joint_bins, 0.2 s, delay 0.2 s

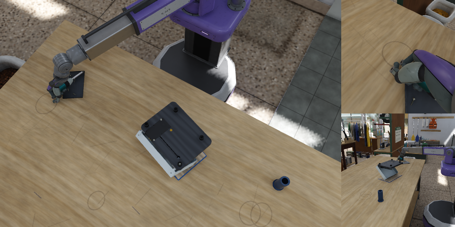R joints 25 85 213 0 -57 63, 782 -306 16, 33 43 -84, 24 -90 -37, 0, tips 36 65 101, 18 32 74, 6 29 74, -8 26 68, -20 27 70. Torso joints 545. Base. Camera 1023 477 1300, -33 -22 -92, -53 85 -2

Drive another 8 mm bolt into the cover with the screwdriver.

123 127 124 104 136 143 0 128 128 128 128 128 128 128 128 128 128 128 128 128 128 128 128 128 128 128
